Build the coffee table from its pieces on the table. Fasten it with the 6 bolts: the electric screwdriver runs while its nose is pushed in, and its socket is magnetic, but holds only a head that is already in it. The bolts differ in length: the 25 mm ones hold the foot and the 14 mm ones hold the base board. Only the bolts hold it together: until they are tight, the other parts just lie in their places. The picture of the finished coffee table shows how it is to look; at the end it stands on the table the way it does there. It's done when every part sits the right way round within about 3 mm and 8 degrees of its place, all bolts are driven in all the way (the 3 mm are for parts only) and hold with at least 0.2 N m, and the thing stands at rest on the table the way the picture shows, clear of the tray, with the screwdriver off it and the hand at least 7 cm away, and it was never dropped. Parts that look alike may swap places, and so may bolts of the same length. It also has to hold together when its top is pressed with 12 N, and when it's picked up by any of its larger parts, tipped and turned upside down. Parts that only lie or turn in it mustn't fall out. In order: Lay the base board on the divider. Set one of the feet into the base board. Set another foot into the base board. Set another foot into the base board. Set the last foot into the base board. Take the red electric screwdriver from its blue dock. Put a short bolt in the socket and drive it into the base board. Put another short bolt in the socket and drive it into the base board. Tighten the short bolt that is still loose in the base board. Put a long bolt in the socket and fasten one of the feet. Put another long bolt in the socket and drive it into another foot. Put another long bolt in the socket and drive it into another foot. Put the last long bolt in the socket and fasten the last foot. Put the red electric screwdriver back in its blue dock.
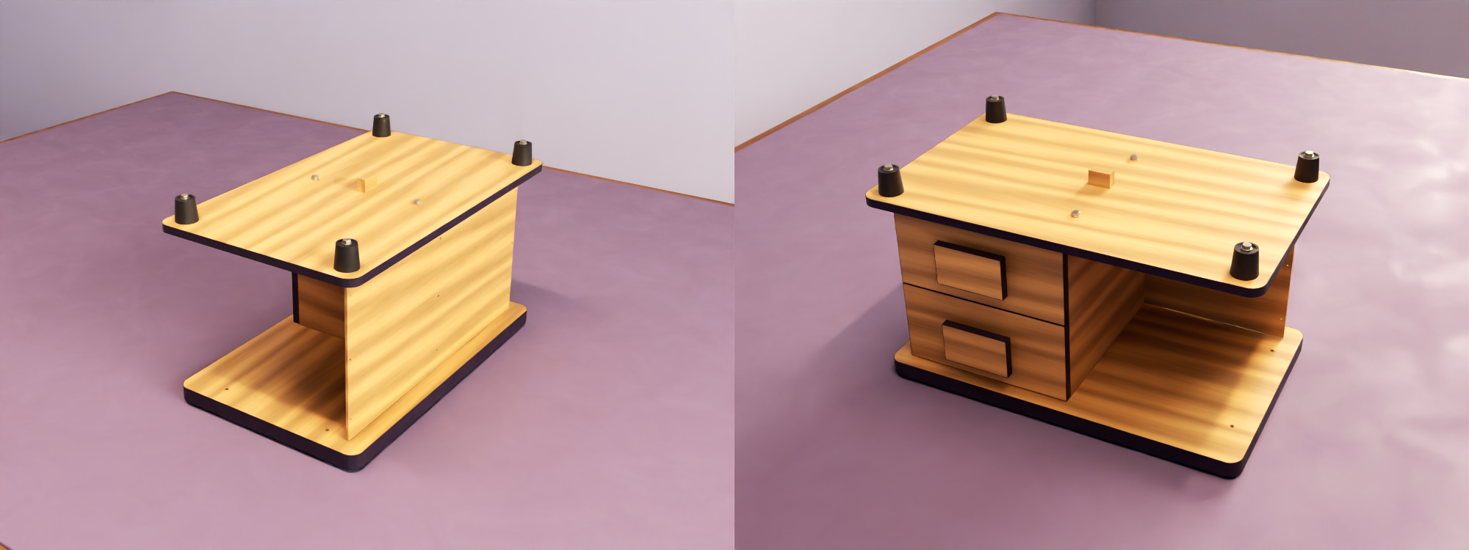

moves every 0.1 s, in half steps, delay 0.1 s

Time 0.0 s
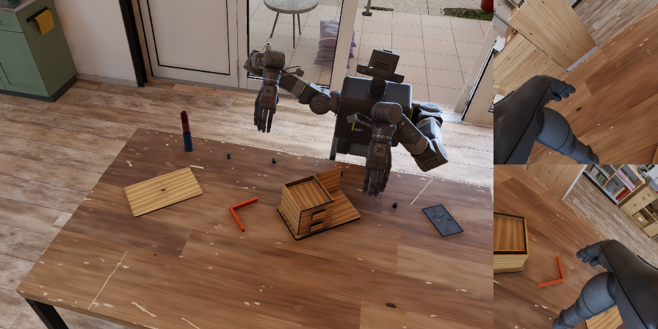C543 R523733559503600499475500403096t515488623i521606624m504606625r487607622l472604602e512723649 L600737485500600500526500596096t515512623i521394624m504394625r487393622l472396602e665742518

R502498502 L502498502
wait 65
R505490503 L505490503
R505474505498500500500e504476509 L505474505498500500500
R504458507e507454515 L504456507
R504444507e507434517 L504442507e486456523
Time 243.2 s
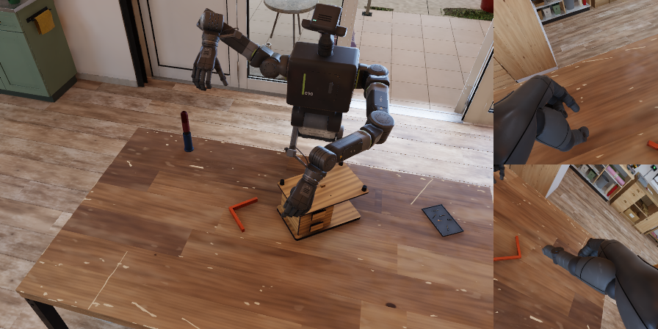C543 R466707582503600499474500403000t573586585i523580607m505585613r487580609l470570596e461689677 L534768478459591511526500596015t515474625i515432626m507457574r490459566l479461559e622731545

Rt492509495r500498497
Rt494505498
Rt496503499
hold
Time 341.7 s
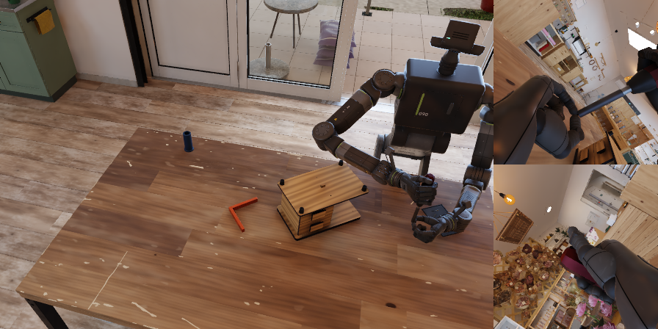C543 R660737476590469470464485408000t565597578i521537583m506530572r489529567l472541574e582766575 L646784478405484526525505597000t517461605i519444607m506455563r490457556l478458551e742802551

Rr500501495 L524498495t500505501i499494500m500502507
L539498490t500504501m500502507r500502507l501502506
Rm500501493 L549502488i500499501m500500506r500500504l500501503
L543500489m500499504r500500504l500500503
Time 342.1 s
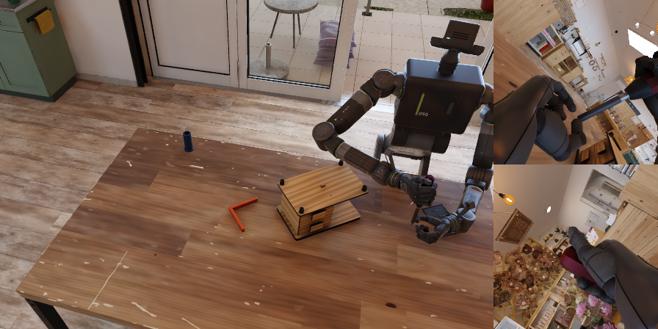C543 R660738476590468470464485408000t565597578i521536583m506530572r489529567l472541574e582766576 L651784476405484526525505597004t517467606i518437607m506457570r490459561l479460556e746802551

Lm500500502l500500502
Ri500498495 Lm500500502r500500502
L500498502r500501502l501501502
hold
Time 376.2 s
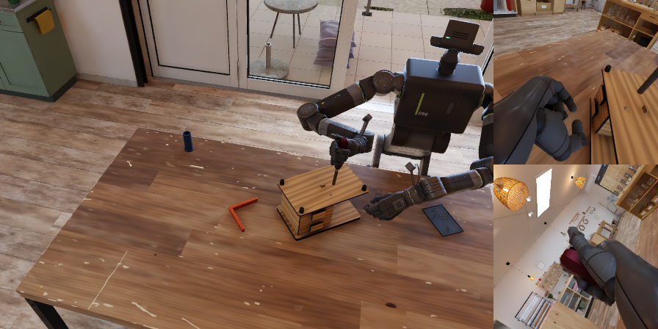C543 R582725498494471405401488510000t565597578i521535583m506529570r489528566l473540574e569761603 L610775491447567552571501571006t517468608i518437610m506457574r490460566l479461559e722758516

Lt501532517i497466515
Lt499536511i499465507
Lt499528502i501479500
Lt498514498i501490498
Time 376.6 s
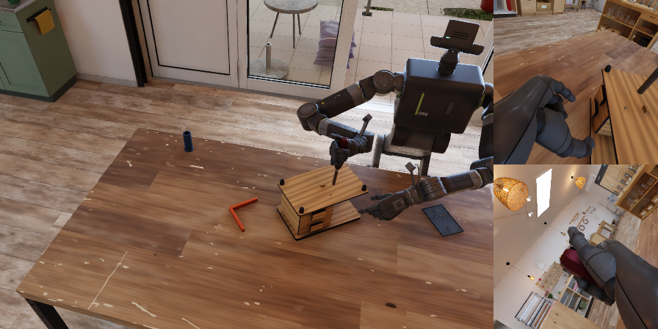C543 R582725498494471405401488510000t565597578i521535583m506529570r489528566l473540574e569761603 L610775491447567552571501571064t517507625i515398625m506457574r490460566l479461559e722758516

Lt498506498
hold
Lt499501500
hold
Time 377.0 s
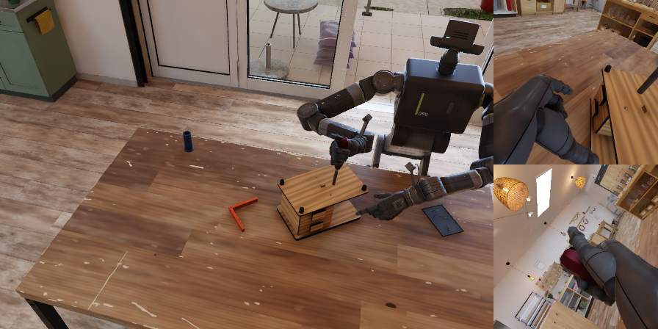C543 R582725498494471405401488510000t565597578i521535583m506529570r489528566l473540574e569761603 L610775491447567552571501571072t515513623i515394623m506457574r490460566l479461559e722758516

hold
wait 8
L505498503t500497501i500509502
L513500504498498498500t500492501i500515502
L528504507495498497500t500489501i500517501
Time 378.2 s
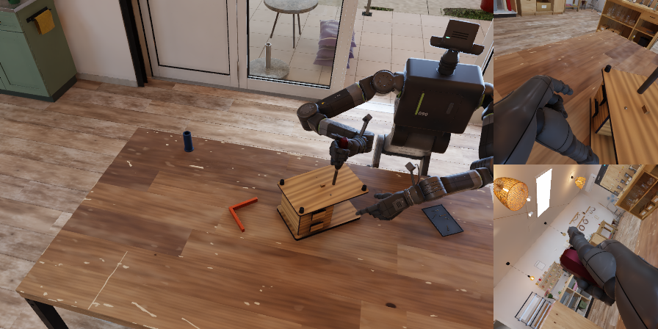C543 R582726498494471405401488510000t565597578i521535583m506529570r489528566l473540574e569761603 L610776491447567552571501571067t515511623i515399625m506457574r490460566l479461559e723759516

L553512512492496491500t500488500i500513500
L575522520489492488500t500488500i500512500
L590526521487490486500t500488500i500513500
L596528524487490484500t500486500i500512500
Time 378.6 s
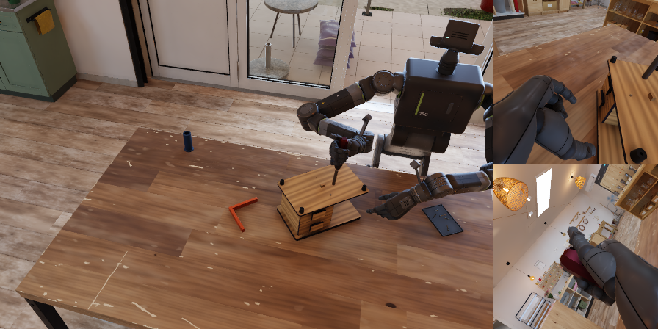C543 R582725498494471405401488510000t565597578i521535583m506529570r489528566l473540574e569761603 L622780493449574545567501574043t515495624i515418625m506457574r490460566l479461559e738763514

L597528526486490482500t500488500i500512500
L597528528486490482500t500489500i500512500
L597528528486490482500t500491500i500512500e582502504
Re496492499 L599530525488490480500t500491500i500511500
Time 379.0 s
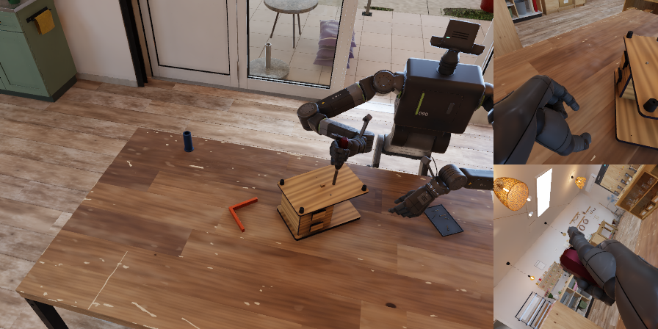C543 R582726498494471405401488510000t565597578i521535583m506529570r489528566l473540574e569761603 L645787498457584531560501580018t515479624i515435626m507457574r490460566l479461559e757765514

L596530524488490480500t500490500i500506500
L596530524488492480500t500489500i500503500
L598530523488492480500t500498499i500504499
L598530523490490480500t501491497i502512496m500500498r500500499l500500499
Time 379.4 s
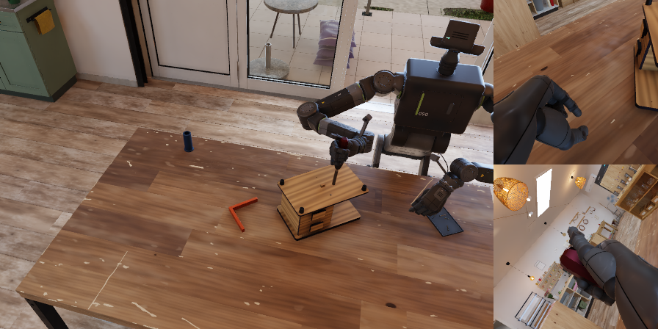C543 R582725498494471405401488510000t565597578i521535583m506529570r489528566l473540574e568760603 L665794503467592521554501584004t515469624i516442626m507457574r490460566l479461559e772765517

L598532523490490480500t502483493i504520491m500500497r500500497l500500497
L594532522490490480500t503475490i505523488m500500497
L595532524490490480500t502481492i503516491m500500497r500500497l501500497
L593528524490490480500m500500497r500500497l501499498e556488528
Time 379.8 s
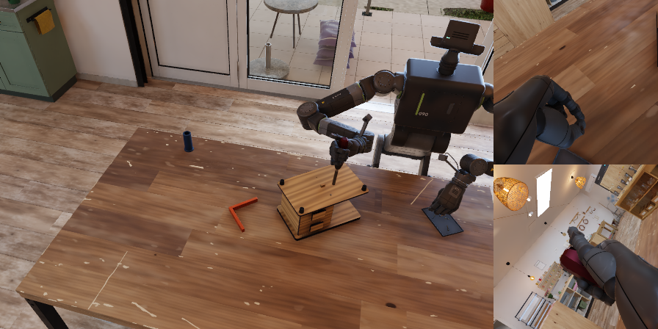C543 R582725498494471405401488510000t565597578i521535583m506529570r489528566l473540574e568760603 L683800506477597512549500587000t515461621i519453622m507457571r490460563l479461556e786765523

L593528524489490478500t503483493m500500497l501499498
L593526524490490480500t503482493m500500497r500500497l500500498
L588526523492490481500t503483493i503515492m500500497l500500498
L578522521495490483500t503484494i503514493m500500497r500499497l500500498
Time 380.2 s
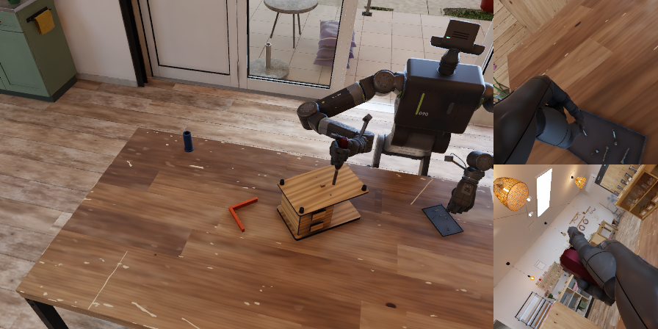C543 R582725498494471405401488510000t565597578i521535583m506529570r489528566l473540574e568760603 L703806511491600503542501591000t514461621i518452622m507457567r490460560l479460554e798763530

L556518517495494487500t503486495i502513494m500500497l500499498
L535510511496496491500t503487495i502512494m500499498
L517506505t501503503i498490503m500500509r500501508l500501507
Rr500501495
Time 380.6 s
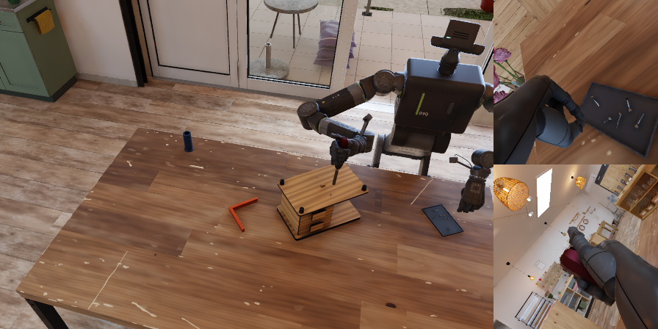C543 R583725499494471405401488510000t565597578i521535583m506529570r489528566l473540574e568760603 L713810513499600500538501593000t515461622i520452623m507456564r490459558l479459552e803762534

hold
L500498502
Ll500500501
Rl500500497
hold
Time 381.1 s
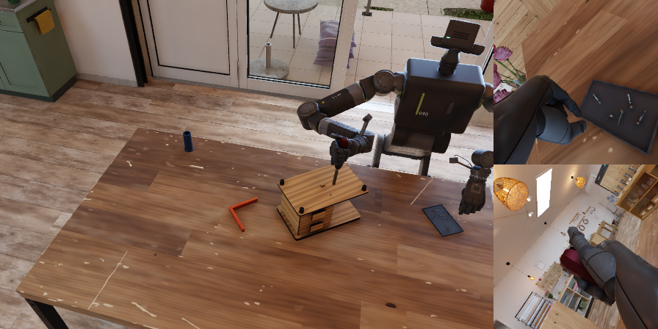C543 R582725498494471405401488510000t565597578i521535582m506529570r489528566l473540573e568760603 L714810513500600500538500593000t515464625i516442625m507457574r490460566l479461560e803762534

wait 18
L498502502
L493512505e491504494
L485524509
L476536511
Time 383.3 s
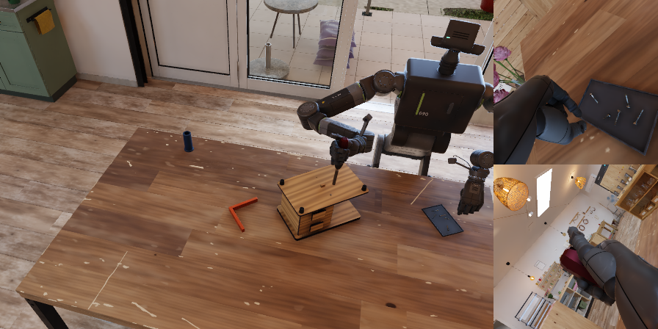C543 R582725498494471405401488510000t565597578i521535582m506529570r489528566l473540573e568760603 L712813514500600500538500593000t515464625i516442625m507457574r490460566l479461560e801763533

L470542514
L476542513
L485534507
L495528505
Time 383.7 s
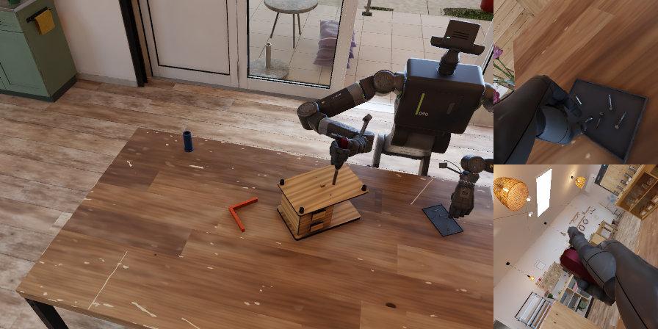C543 R582725498494471405401488510000t565597578i521535582m506529570r489528566l473540573e568760603 L707821516500600500538500593000t515464625i516442625m507457574r490460566l479461560e796770533

L498516502t500495500i500504500
Lt500494500
L500498498t500494500i501505500
L498496498t500497500i501504500
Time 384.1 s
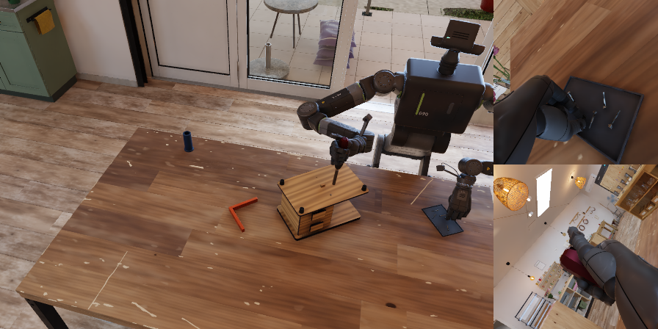C543 R582725498494471405401488510000t565597578i521535582m506529570r489528566l473540573e568760603 L706824517500600500538500593000t515459625i516446626m507457574r490460566l479461560e795771533

L493498497t500495498i501505498l500500499
L491498498t501490496i502510496m500500497r500500498l500500497
L491498496t501486495i502512495r500500497l501500497
L493500497t501487496m500500497
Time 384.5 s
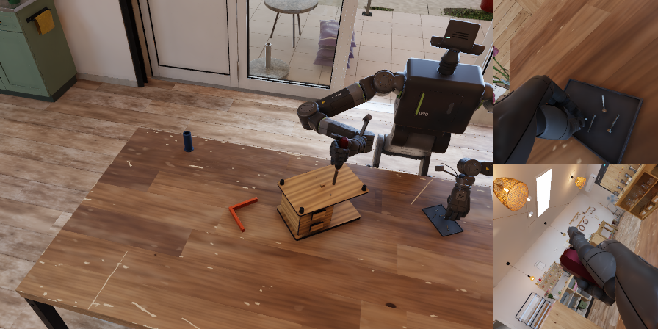C543 R582725498494471405401488510000t565597578i521535582m506529570r489528566l473540573e568760603 L705823516500600500538500593000t515457624i517448625m507456571r491460564l479461557e794772533

L493500497t501488496m500500497r500500497l501499498
L491498498m500500497r500500497l500500498
L489498498m500500497l500500498
L492498500m500500497r500500497l500500498
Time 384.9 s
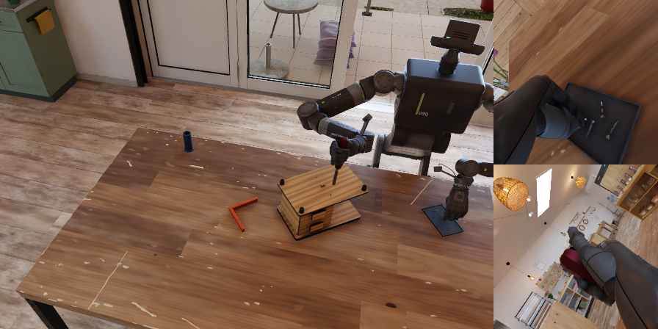C543 R582725498494471405401488510000t565597578i521535582m506529570r489528566l473540573e568760603 L702823515500600500538500593000t515456624i517447625m507456568r491460561l479461555e792773532

L493498497m500500497l500499498
L495498493m500500497r500499497l500499498
L494498491m500500497l500499498
L494498491m500499498
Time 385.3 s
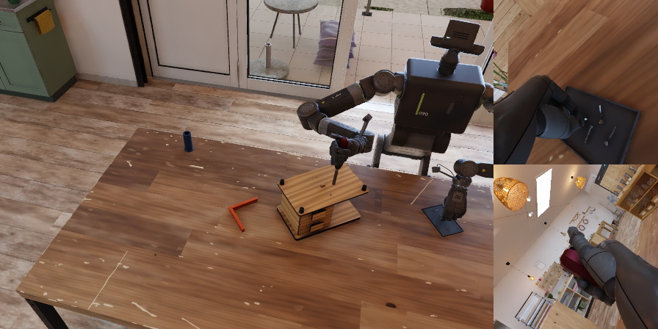C543 R582725498494471405401488510000t565597578i521535582m506529570r489528566l473540573e568760603 L701823514500600500538500593000t515456624i517447625m507456564r491460558l479459552e790773531

L496498491r499499499l500499499
L496498491m500499499
L496498491r499499499
L496498491r500498499
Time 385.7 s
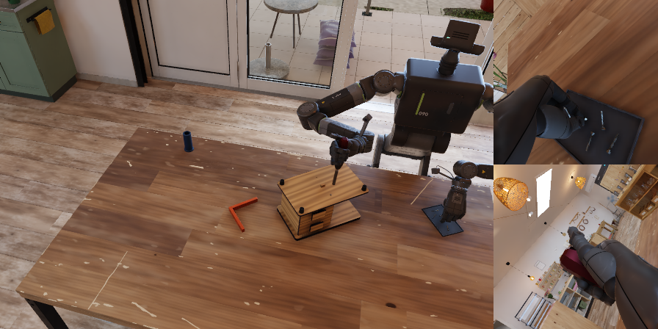C543 R582725498494471405401488510000t565597578i521535582m506529570r489528566l473540573e568760603 L700823512500600500538500593000t515456624i517447625m507455563r490459557l479459551e789773530

L496500491
L496500491i501511496e495494493
L496500491t501490496
L496500489t502489496i502512496
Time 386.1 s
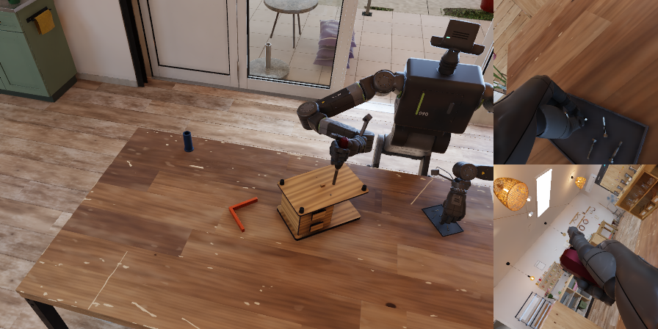C543 R582725499494471405401488510000t565597578i521535582m506529570r489528566l473540573e568760603 L698823510500600500538500593000t514456624i516447625m507455563r490457556l478458551e788772529

L496500489
L496498491
L496498491
L496498491
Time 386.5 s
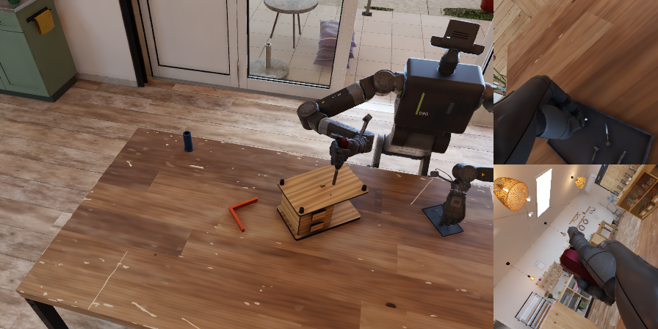C543 R582725498494471405401488510000t565597578i521535582m506529570r489528566l473540573e568760603 L697823507500600500538500593000t515457624i518448626m507455563r490457556l478458551e786772528

L496498493
L499498496
Lt501489496i501511496m500500501
Lt501495498i500505498m500501504r500502502l500501501
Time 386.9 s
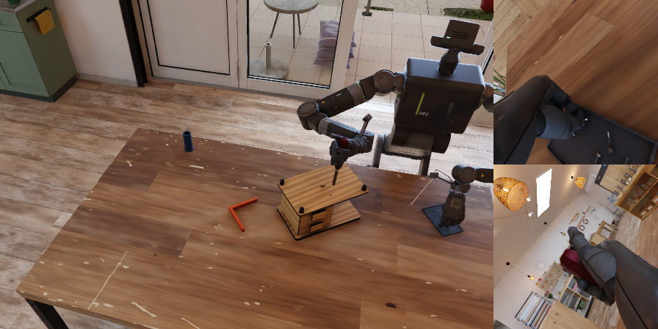C543 R582725498494471405401488510000t565597578i521535582m506529570r489528566l473540573e568760603 L696823506500600500538500593000t515457624i517448626m507455563r490457556l478458551e786772528

Lt500503499i499498499m500502508r500502507l501502506
Lt500507500i498495500m500500507l501502507
Li499495500m499500506r500501504l500501506
Lm499500505r500500502l500500503
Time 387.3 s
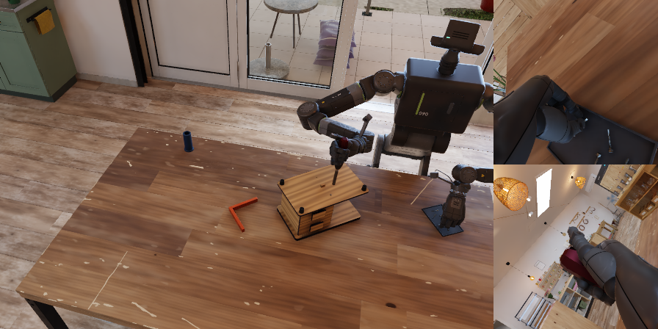C543 R582725498494471405401488510000t565597578i521535582m506529570r489528566l473540573e568760603 L696823506500600500538500593000t515463624i516443625m506456572r490460563l479461558e786772528

L502496502r500500502l500500502
L503488504r500500502
L505478503500498502500r500500502
L510470500501492504500
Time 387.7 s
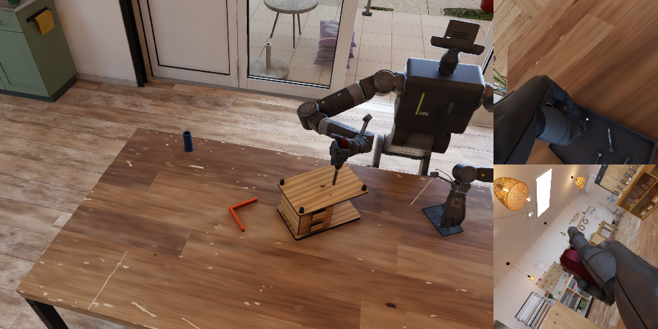C543 R582725498494471405401488510000t565597578i521535582m506529570r489528566l473540573e568760603 L697821507499600500537500593000t515464624i516442625m506457575r490460565l479461560e786772528

L516474499504484509500
L522486500505478515500
L529498500505474517500
L531502502504472518500
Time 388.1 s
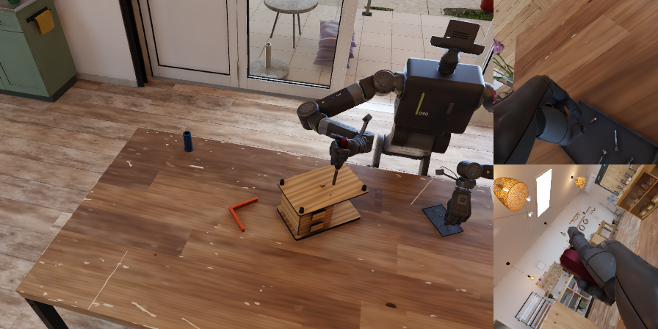C543 R582725498494471405401488510000t565597578i521535582m506529570r489528566l473540573e568760603 L700818506490599502523500597000t515464624i516442625m506457575r490460566l479461560e791772530

L529502502502470520500e531500524
L529502502502470520500
L527502503502474518500
L521502502500480512500
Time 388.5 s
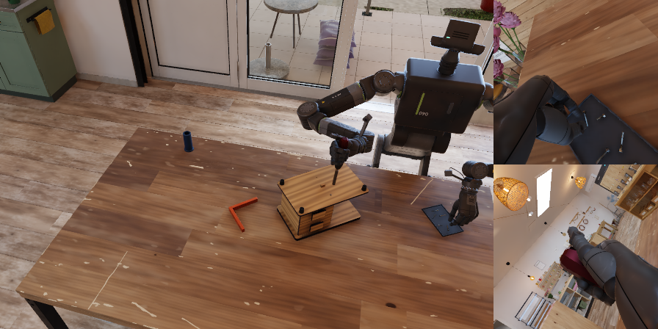C543 R582725498494471405401488510000t565597578i521535582m506529570r489528566l473540573e568760603 L706819506475597500501500600000t515464624i516442625m506457575r490460566l479461560e797772536

L513500502500486508500
hold
hold
hold
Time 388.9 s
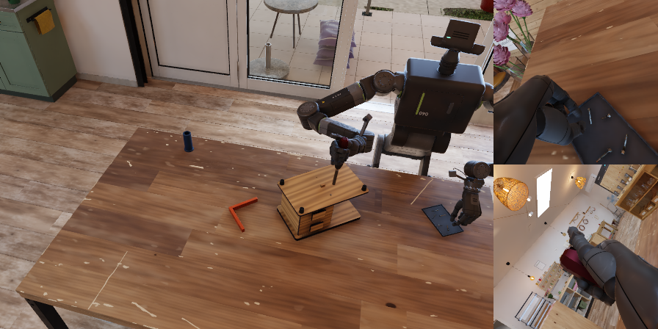C543 R582725498494471405401488510000t565597578i521535582m506529570r489528566l473540573e568760603 L707819506473596499497500600000t515464624i516442625m506457575r490460566l479461560e799772538

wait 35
Lt500502501i499497501
Lt500513503i498484503
Lt500530503i498467502
Lt500540499i499460498
Lt501535495i501468495
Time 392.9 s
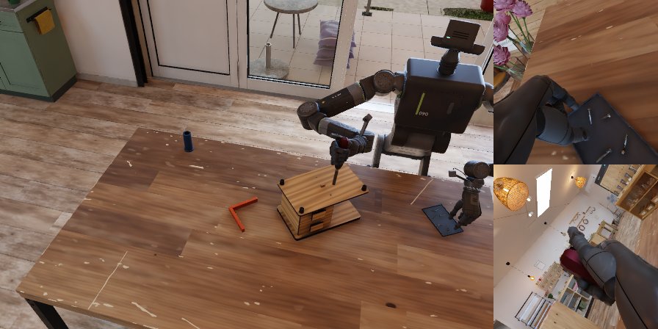C543 R582725498494471405401488510000t565597578i521535582m506529570r489528566l473540573e568760603 L707819506473596499497500600042t514492628i514411628m506457575r490460566l479461560e799772537

Li501483496
hold
Lt500503499
hold
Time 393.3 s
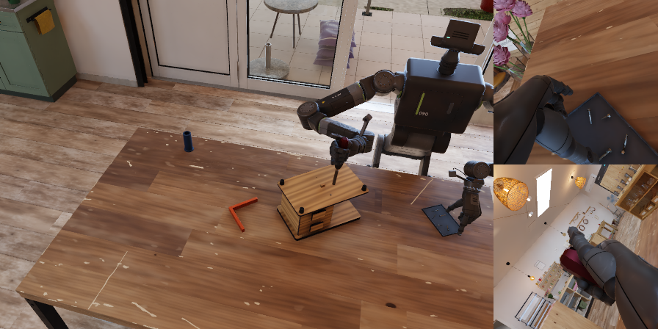C543 R582725498494471405401488510000t565597578i521535582m506529570r489528566l473540573e568760603 L707819506473596499497500600072t515512623i515394624m506457575r490460566l479461560e799772537

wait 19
Lt500491502i500503501
L498502500t500486502i500508502
L494504501500498500500t500485500i500511502
L490506502500496500500t500488494i500512500
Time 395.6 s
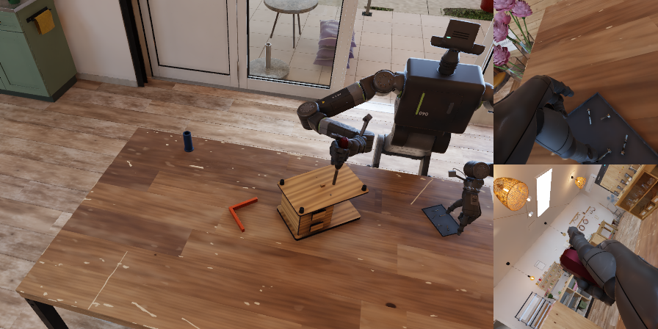C543 R582725498494471405401488510000t565597578i521535582m506529570r489528566l473540573e568760603 L706819506473596499496500600055t515500625i515402626m506457575r490460566l479461560e798773537

L488506502t500489488i500511494
L486506503500496500500t501489484i500510489
L488506502498496500500t501490487i501511483
L488506502498496502500t501488493i501510488
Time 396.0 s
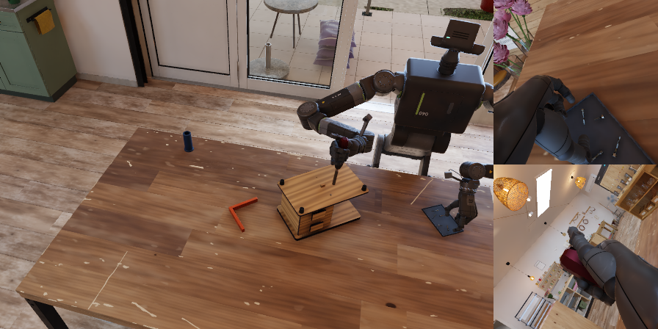C543 R582725498494471405401488510000t565597578i521535582m506529570r489528566l473540573e568760603 L703821507473596498493501600032t517485609i515419614m506457575r490460566l479461560e794776537

L488506502500496500500t500490497i501510493
L486506503500496500500t501489500i501510499
L486506503500496500500i502511500
L489506504t501495500i501505500
